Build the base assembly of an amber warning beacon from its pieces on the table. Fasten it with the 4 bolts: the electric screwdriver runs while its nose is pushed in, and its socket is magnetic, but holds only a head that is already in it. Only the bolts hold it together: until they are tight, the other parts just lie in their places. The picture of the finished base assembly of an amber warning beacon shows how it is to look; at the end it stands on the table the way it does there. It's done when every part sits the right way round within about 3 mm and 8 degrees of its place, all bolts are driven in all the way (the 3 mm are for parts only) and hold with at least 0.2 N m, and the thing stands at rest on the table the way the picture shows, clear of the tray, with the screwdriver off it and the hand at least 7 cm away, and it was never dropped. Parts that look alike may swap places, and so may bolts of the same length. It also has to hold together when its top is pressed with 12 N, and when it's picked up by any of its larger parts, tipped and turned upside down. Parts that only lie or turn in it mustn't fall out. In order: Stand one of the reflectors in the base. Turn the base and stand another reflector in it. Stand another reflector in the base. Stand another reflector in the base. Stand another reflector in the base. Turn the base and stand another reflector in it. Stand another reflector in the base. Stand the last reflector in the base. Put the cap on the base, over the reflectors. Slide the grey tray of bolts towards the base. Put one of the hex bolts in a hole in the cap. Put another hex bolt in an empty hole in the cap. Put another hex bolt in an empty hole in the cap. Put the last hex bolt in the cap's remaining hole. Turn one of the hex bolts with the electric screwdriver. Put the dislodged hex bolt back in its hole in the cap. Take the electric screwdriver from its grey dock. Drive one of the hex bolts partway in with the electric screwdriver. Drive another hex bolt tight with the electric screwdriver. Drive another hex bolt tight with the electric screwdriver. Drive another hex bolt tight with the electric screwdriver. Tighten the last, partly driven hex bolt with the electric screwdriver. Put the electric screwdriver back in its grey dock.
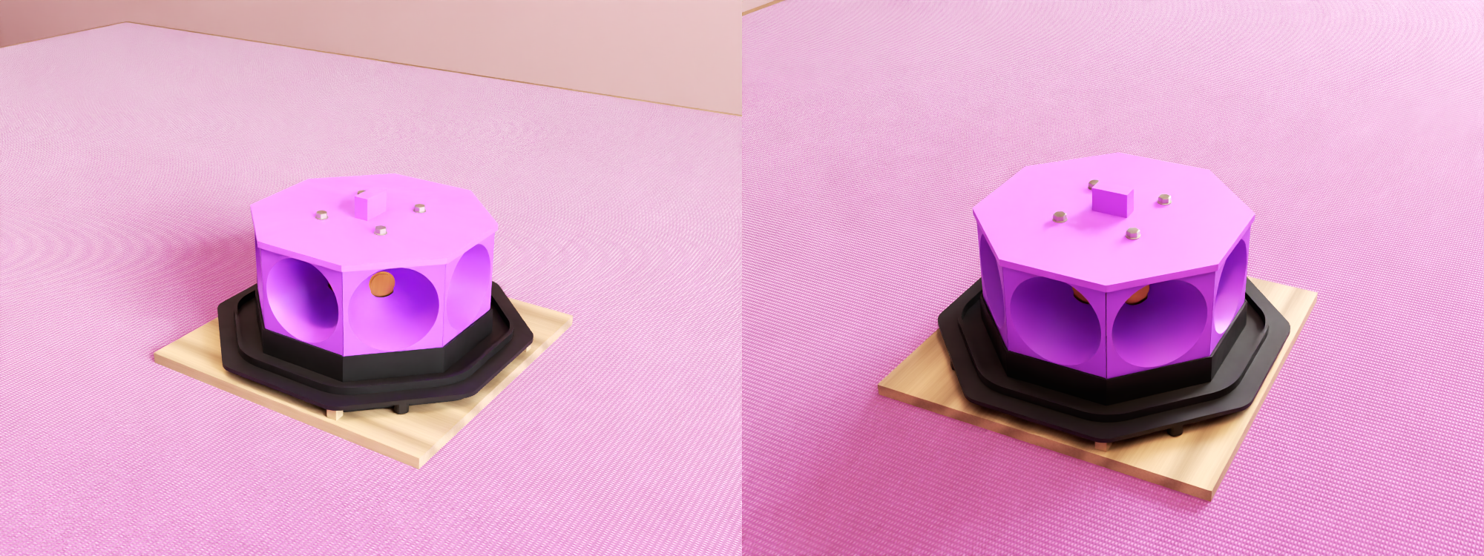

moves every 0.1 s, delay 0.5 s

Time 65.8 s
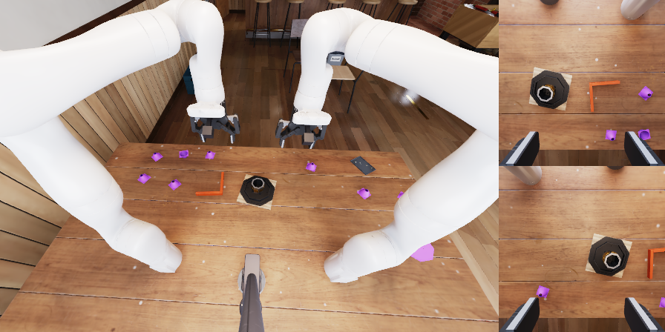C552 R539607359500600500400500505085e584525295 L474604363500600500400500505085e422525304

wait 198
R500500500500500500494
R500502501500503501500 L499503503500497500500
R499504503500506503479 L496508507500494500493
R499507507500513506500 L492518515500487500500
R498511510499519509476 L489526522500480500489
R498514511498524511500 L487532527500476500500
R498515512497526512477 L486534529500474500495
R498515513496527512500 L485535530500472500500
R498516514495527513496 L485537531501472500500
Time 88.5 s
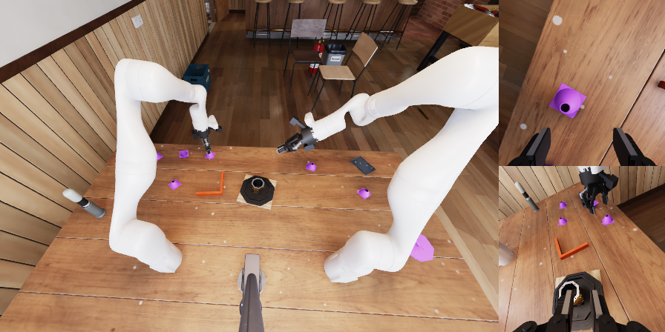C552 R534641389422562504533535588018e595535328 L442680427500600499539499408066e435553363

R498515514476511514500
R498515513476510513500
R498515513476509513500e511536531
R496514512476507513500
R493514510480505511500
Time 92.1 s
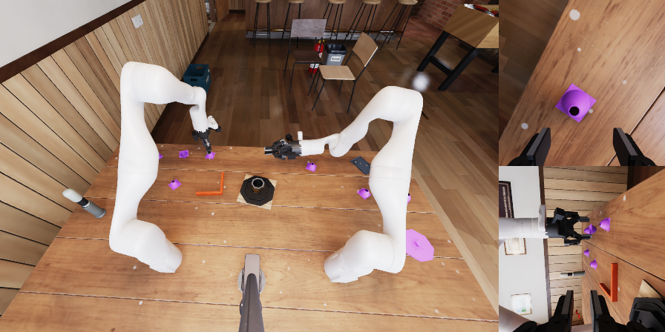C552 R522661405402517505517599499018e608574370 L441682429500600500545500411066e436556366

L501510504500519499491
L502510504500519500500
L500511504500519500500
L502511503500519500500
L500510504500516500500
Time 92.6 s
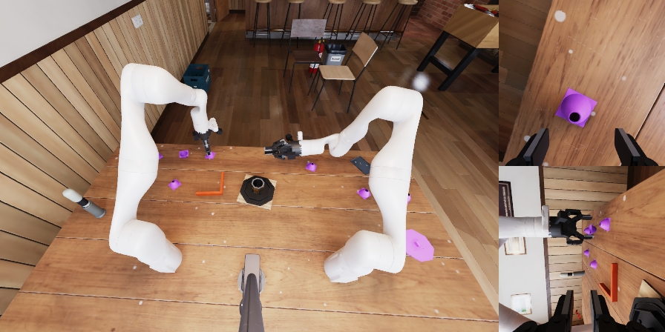C552 R522661405402517505517599499018e608574370 L441685430500600500528500404069e434557368

L501510503500511500500
L500511501500507500500
L500511500
L500510500500501500500
L500510500
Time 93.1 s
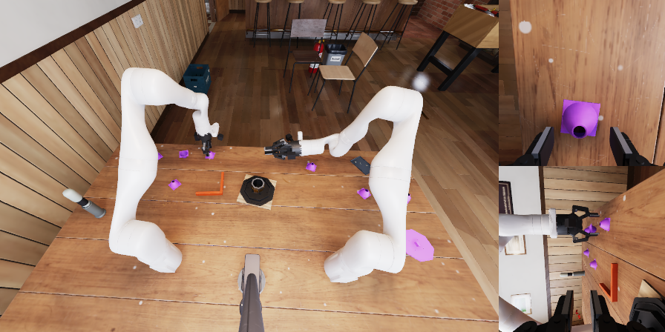C552 R522661405402517505517599499018e608574370 L442691432500600500493500400060e431561372

L501508500
L500506500
L500503500
L500501500
L500500500500500500482
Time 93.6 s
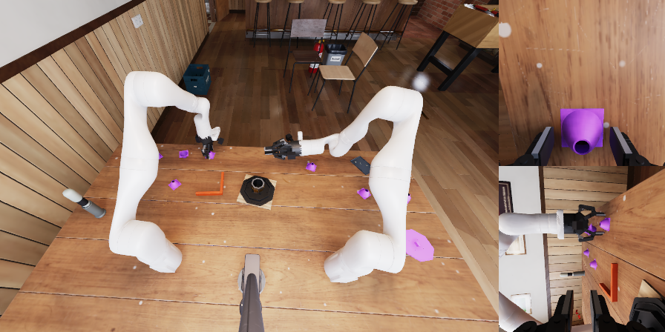C552 R522661405402517505517599499018e608574370 L442696433500600500484500401060e430565375

hold
hold
hold
hold
hold
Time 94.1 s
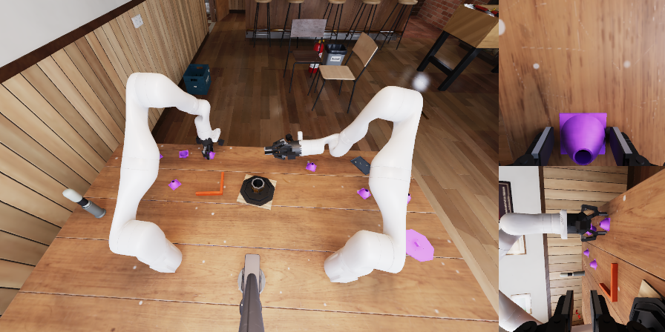C552 R522661405402517505517599499018e608574370 L442698433500600500484500401060e430566376

L500503499500500500495
hold
hold
hold
hold
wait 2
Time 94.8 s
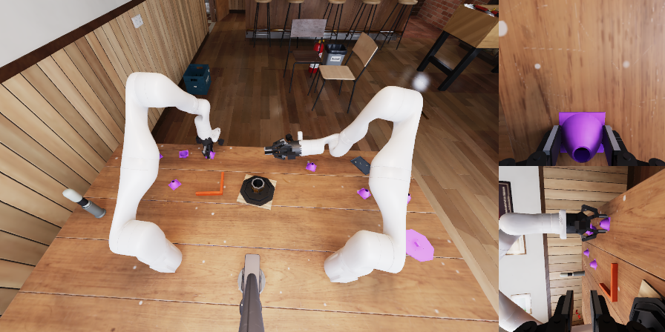C552 R522661405402517505517599499018e608574370 L442698433500600500484500401045e430566376

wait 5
L500502499
L500499499
L500493499e502495496
L501483499500500499500
L504474500500500497500
L511473496500499493500
L520476491499499487500
L530479486499499480500
L536482482498498475500
L539483480497498473500
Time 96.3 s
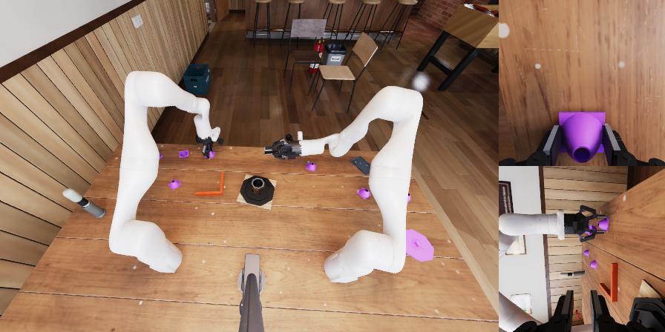C552 R522661405402517505517599499018e608574370 L443695433501600500484500401045e430564374

L541482480497498471500
L542482481497498471500e451511501
L542483480497498470500
L543482480497498470500
L542483479497498470500
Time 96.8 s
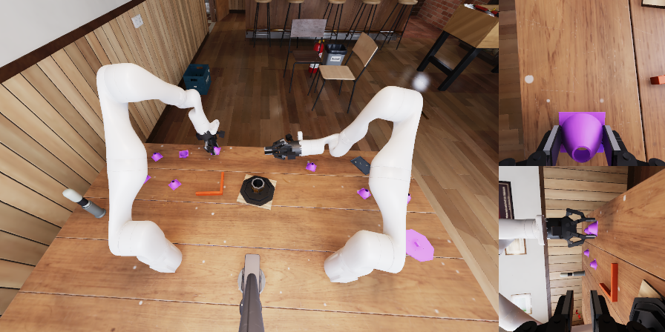C552 R522661405402517505517599499018e608574370 L455683427527596499487502401045e416557369

L542482479497498470500
L541483480497498472500e454554515
L539484482497499474500
L536487485497500478500
L531494490498499485500
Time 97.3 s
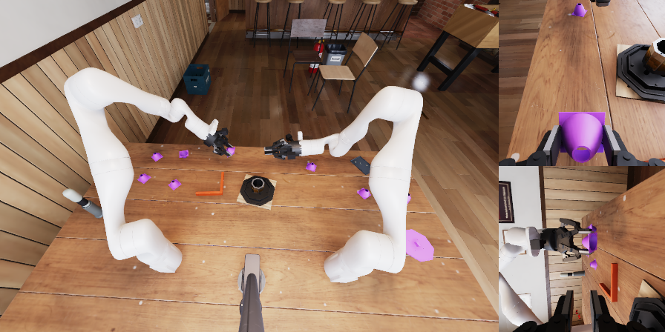C552 R522661405402517505517599499018e608574370 L476674417570572496491503400045e392563369

L528500493499499492500
L525503496
L519504498500500499500
L513503499
L507503500
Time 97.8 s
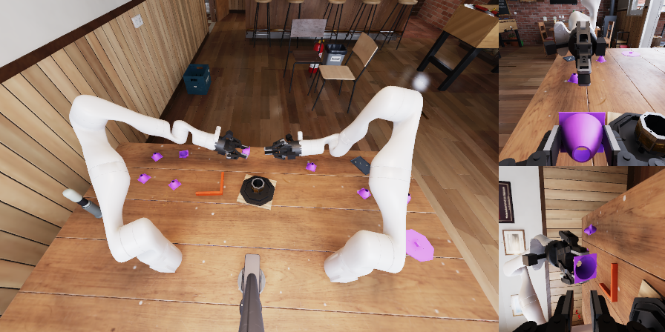C552 R522661405402517505517599499018e608574370 L497665407594533494494501400045e371589377

hold
hold
hold
hold
hold
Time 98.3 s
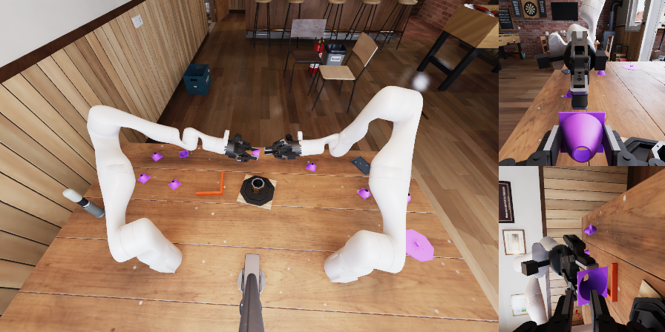C552 R522661405402517505517599499018e608574370 L509666405596526495494501400045e373600382

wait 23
R499500500
R497500500
R493501499
R490502499500499500500
R488503499
R489502500
R490502500
